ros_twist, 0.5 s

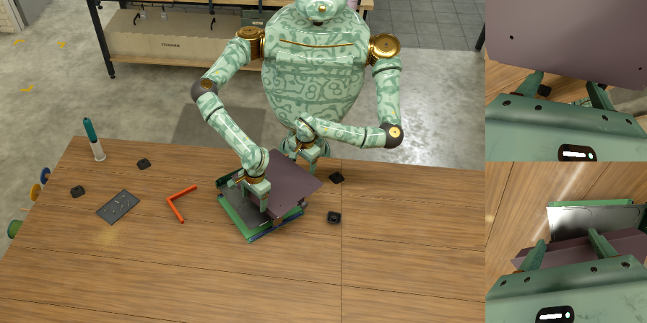R 554 -160 156, 4 -2 -100, -63 -78 -1, 80. L 359 -4 146, -1 0 -100, -63 -78 0, 81. Base. Camera 1497 -13 1385, -67 -13 -73, -16 99 -3

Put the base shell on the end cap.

right_twist: {linear: {x: 0.007, y: -0.142, z: -0.017}, angular: {x: -0.03, y: -0.02, z: -0.34}}
right_gripper: {position: 0.080}
left_twist: {linear: {x: 0.063, y: -0.075, z: -0.025}, angular: {x: -0.05, y: -0.03, z: -0.34}}
left_gripper: {position: 0.080}
cmd_vel: {linear: {x: 0.000, y: 0.000}, angular: {z: 0.000}}
